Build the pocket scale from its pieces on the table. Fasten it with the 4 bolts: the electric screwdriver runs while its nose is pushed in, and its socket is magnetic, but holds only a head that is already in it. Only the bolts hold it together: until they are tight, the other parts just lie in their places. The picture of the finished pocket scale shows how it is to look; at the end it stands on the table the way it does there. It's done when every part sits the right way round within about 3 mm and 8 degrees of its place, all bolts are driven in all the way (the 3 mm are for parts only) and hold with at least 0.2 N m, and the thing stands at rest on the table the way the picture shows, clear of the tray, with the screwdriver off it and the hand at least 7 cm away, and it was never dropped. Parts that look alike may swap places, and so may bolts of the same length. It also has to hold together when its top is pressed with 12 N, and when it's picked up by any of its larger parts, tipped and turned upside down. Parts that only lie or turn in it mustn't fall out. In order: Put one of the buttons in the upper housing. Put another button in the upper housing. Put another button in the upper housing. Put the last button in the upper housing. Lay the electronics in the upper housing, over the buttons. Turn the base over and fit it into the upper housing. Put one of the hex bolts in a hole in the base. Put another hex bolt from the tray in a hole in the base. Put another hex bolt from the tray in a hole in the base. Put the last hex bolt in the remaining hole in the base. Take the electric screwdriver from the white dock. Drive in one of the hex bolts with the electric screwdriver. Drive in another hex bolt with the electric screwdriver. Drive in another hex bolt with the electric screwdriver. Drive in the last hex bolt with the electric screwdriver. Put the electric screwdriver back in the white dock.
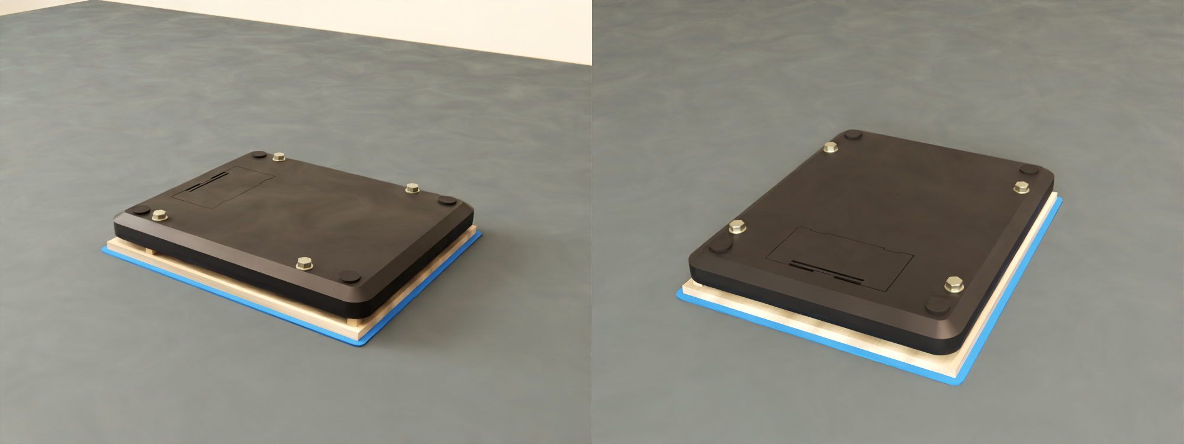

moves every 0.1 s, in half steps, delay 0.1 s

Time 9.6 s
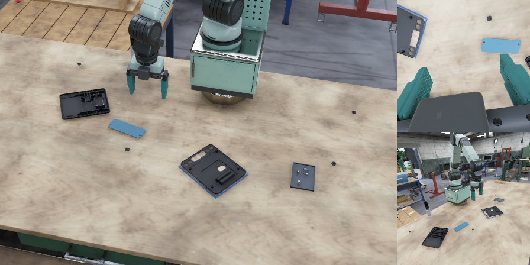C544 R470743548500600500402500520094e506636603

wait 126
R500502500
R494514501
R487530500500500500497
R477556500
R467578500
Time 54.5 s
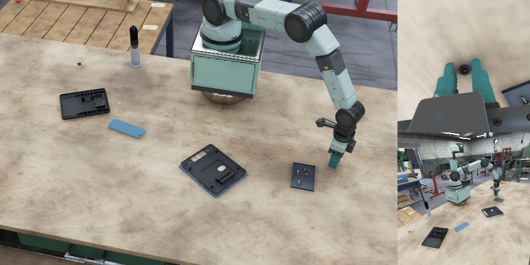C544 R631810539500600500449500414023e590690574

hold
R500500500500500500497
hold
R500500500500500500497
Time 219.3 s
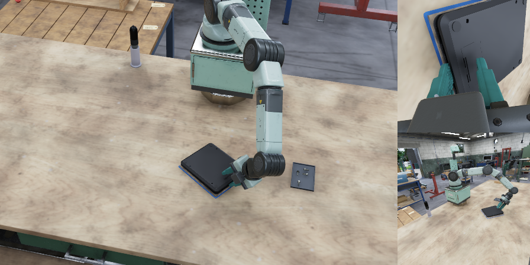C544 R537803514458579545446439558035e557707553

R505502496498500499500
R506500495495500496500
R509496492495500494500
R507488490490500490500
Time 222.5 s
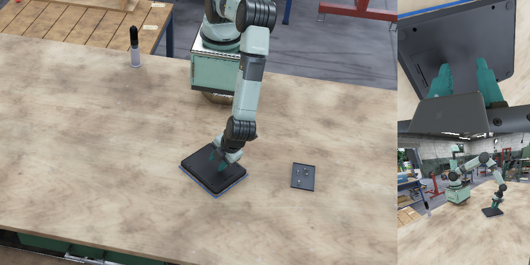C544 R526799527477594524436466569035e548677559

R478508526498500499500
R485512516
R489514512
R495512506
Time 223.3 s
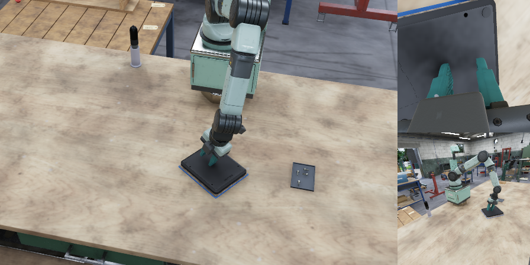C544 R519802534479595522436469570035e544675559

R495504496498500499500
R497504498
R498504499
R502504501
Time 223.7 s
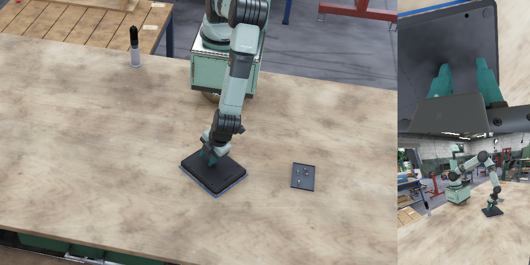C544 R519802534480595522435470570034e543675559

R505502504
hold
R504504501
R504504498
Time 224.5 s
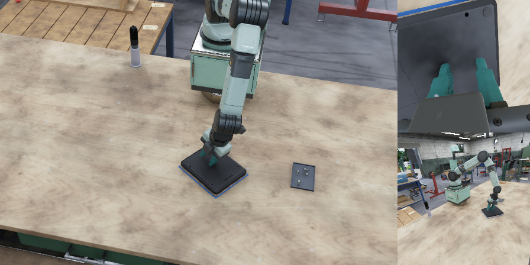C544 R520802534479595522436469570034e544675559

hold
Re516506499
hold
hold
hold
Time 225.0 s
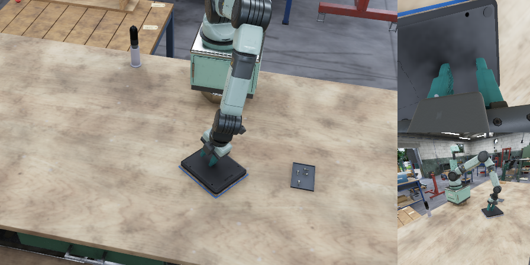C544 R520802534479595522436470570034e545675559

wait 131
R502502497
R502492497
R505480496500500500495
R522468497497506498500
R547462498493516492495
R574472498490524487495
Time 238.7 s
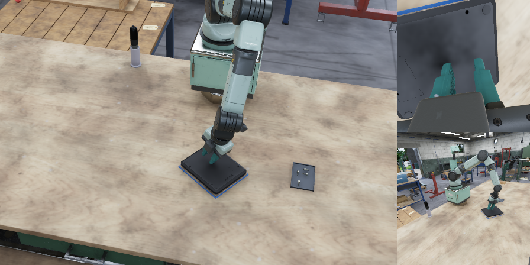C544 R520800534479595522436470570029e546672561

R592486497486528485500
R602494495486530482500
R605498494487534480500
R602496495490534480500
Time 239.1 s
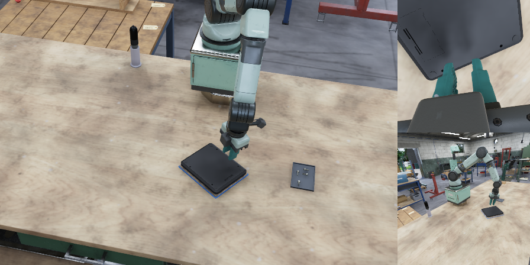C544 R537795533492598516447482583024e548666565

R600494498493532480500
R602494497493532480503
R604496496494532478500
R605496497495532476500
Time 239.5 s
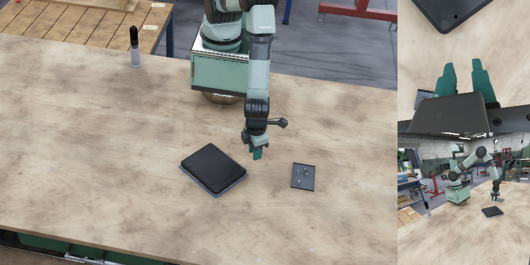C544 R562794532512599508471496595024e550664567

R604494499495532476495
R598496499497532478500
R601498499498532476500
R590502498500528477500
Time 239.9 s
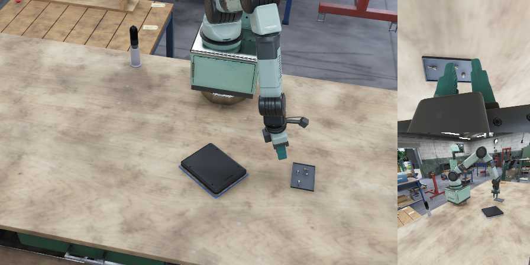C544 R584793532529596500494501600022e551665566

R575508497502522481500
R548516496501514488500
R521522499499506494500
R506516502
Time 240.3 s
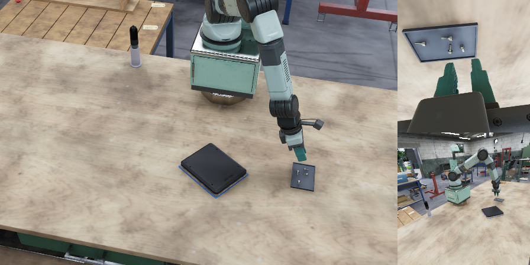C544 R599794531540591496510500600022e549669563

hold
R500500500
hold
hold
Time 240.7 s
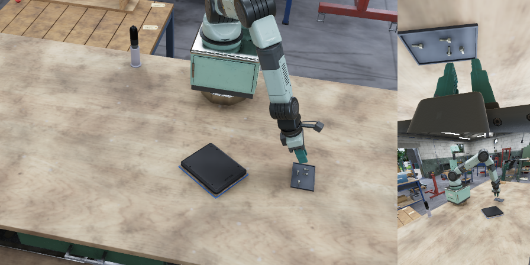C544 R601796531541591495511501599022e548671561

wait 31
R503504500499500494495
R508514499498498486500
R514524498500496477495
R521528496499494469496
R521526496497494465500
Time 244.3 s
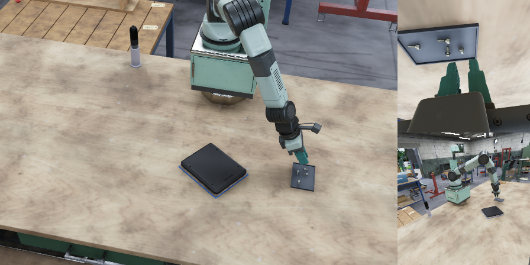C544 R602799531549587495510500600016e538678557

R519524495496496469500
R514522495497498478500
R508520499
R502516501501502496500
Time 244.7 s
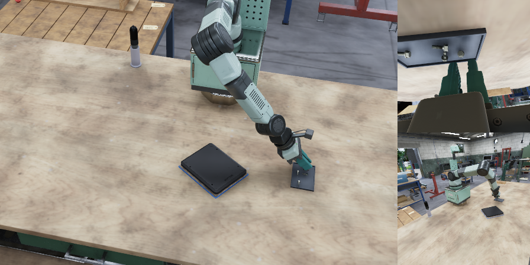C544 R606804530567574495506501600013e517699551

R499510504501508498500
R499504504500514500500
R502500501500512500500
R500502497
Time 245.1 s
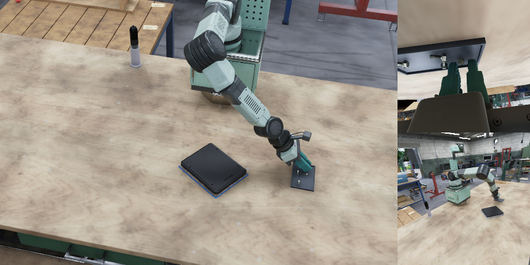C544 R606807531568573492512500599013e513704551

R500502497500502500500
R500504500
R500506500
hold
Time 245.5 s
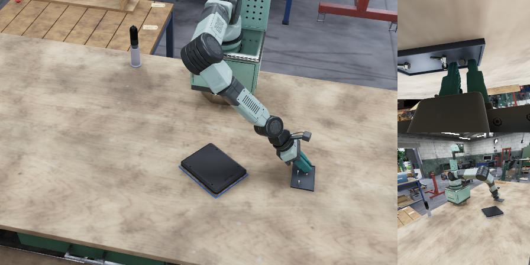C544 R606807531567573490515500599013e511706551

R500502500
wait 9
R500502500500500500496
hold
hold
R500502500499500502497
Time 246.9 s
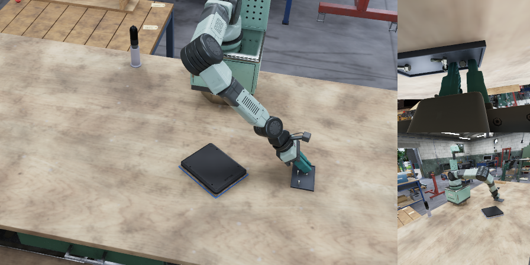C544 R606807530567573490515500599011e511707551

hold
hold
R500502500500500500497
hold
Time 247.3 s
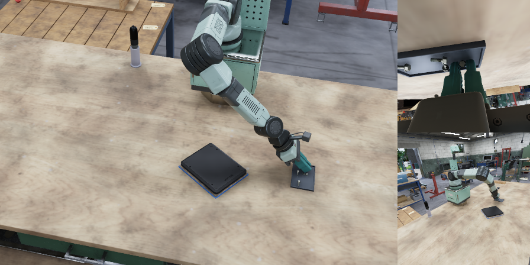C544 R606807530567573490514501599009e511707551

hold
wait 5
R500500500500500503500
R499494502500498513500
R495484504502494524500
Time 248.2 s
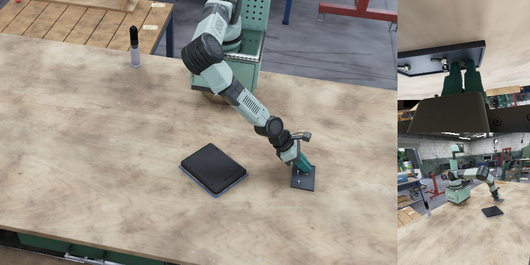C544 R606807530566574490514501599008e512706551

R486474505499488537500
R475468503498484546500e693352551
R457466500491480551500
R421472495478472556500
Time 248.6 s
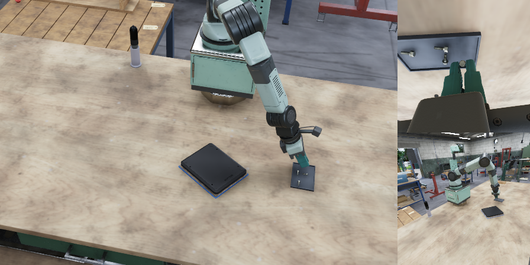C544 R603802532544590494504504600008e540681555

R389480494470464560500
R378486493471460561500
R376484494473458565500
R378482495476458565500
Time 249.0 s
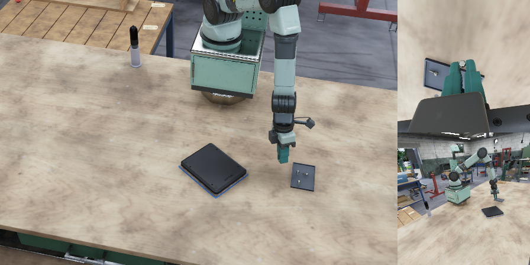C544 R580798530507598482473520594008e566666571

R380482497480460565500
R384482497486462568500
R400490497491468561500
R425508496493476545500
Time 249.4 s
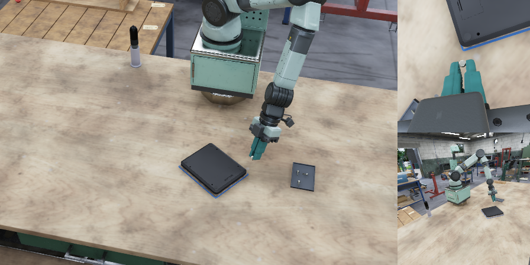C544 R558795530474591468443513581008e589670585

R451526498497486530500
R477532500499494514500
R492526501
R496514502
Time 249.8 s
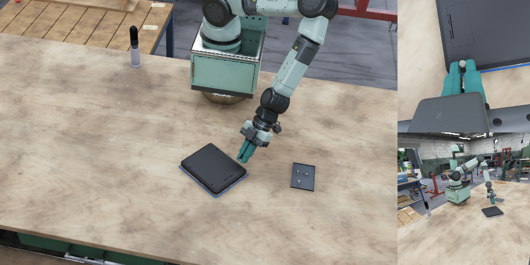C544 R547800529458582461432500574008e601684589

hold
hold
R500500500
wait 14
R499504502
R499508502
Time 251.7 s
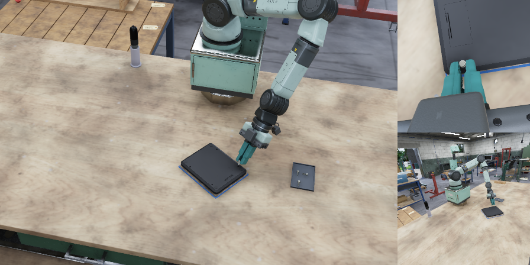C544 R547801530458582461433500574008e601685588

R500508500
R503506500
R502504501
R500504500
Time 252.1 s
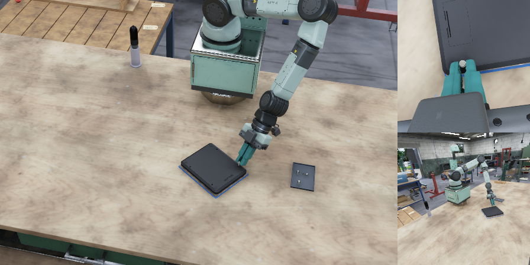C544 R547802530458582461433500574008e601686588

R500504500
R500504500
hold
R499502502
R497502500
hold
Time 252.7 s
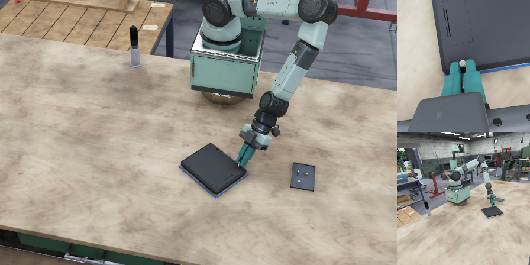C544 R547803530458582461433500574008e601687588

R497502498
hold
hold
R501500498
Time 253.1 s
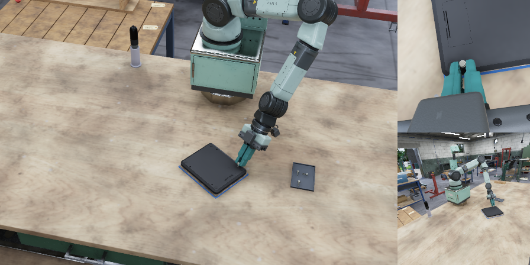C544 R547803529458582461433500574008e601687587

R503500500
R502500501
hold
hold
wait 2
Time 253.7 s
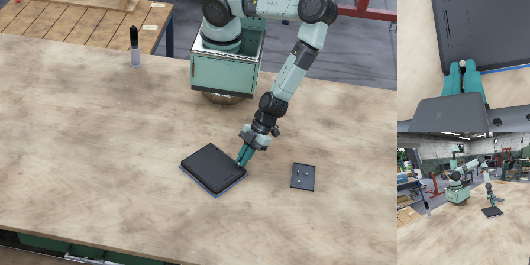C544 R547803529458582461433500574008e601687587

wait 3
R500502500
R498504499
hold
R500502500500500500506
hold
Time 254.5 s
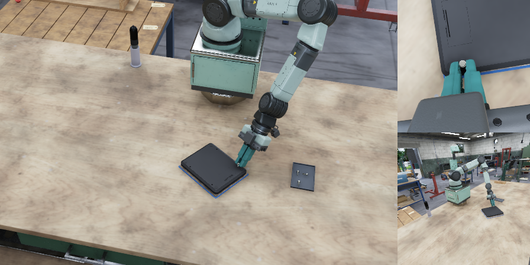C544 R547804529458582461433500574008e601688587

hold
hold
hold
hold
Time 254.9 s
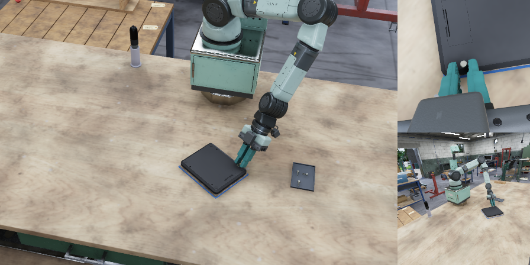C544 R547804529458582461433500574014e601688587

hold
hold
hold
hold
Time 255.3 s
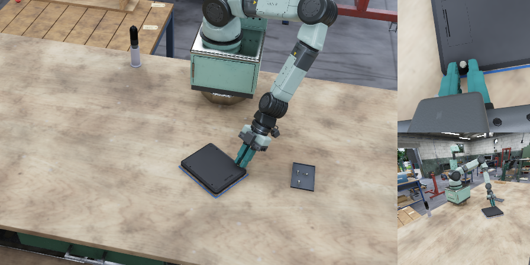C544 R547804529458582461433500574014e601688587

hold
hold
hold
hold
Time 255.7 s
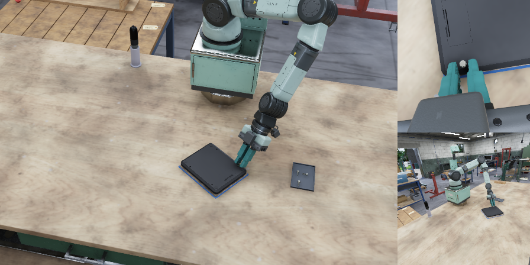C544 R547804529458582461433500574014e601688587

hold
hold
hold
hold
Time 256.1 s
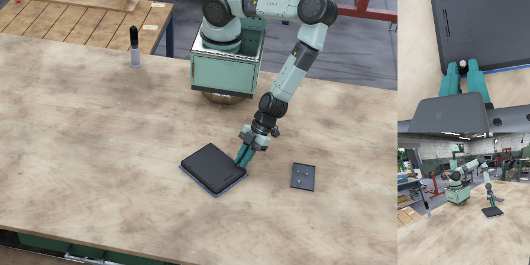C544 R547804529458582461433500574014e601688587

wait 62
R500496500
R498484499
R505470496502498501508
R524462491507492498500
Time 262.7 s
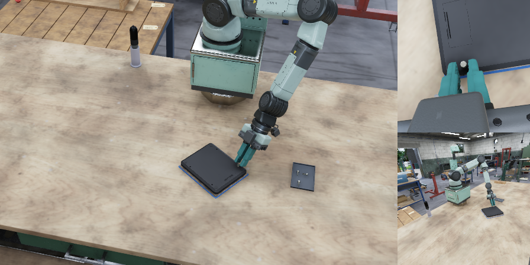C544 R547801529458582461432500574014e601687587

R550464483515484494500
R575478477522476491500e477458497
R597490471526468489500
R609494469526466485500
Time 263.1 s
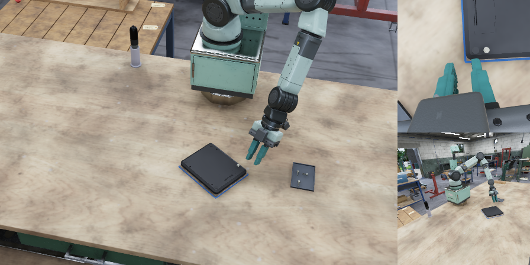C544 R559795525467588466423495563022e597678589

R610494468526464485500
R607494468525464484500
R603496467522464481500e465502463
R597500468519466482500
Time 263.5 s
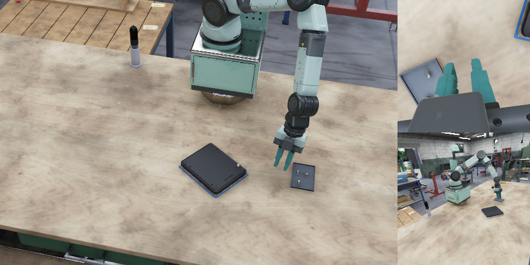C544 R582794519485596477408495540022e590674584

R580510478514472485500
R546520485509484492500
R520524493504494495500
R504516498
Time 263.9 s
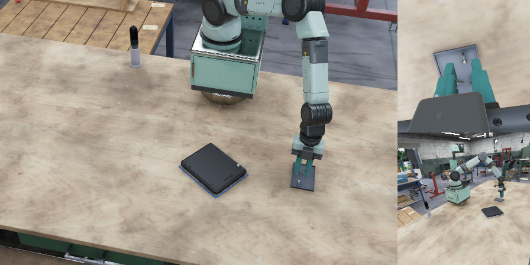C544 R596796514496599484403499524022e586678577

hold
R500500500
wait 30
R500500500500500500495
R500502497493500502500
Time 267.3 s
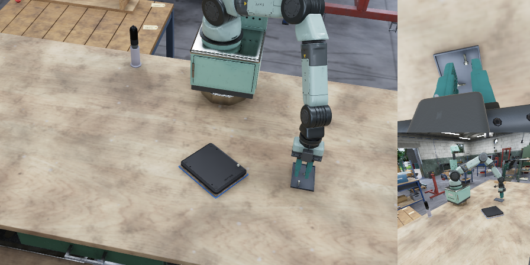C544 R596798514497599484403500523022e586679576

R500506497485498504500
R498510499475498506496
R497512498468500509500
R498514499466500509500
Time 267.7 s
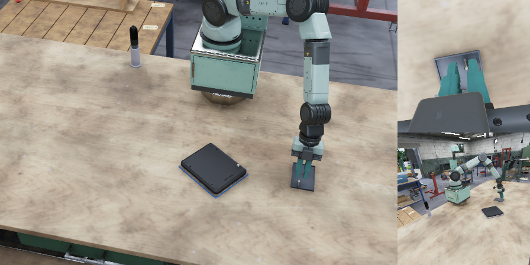C544 R596799514494596471403500523014e590679579

R500514500464498508500
R501512498464498508500
R500514497464500508500
R500514500466500509500
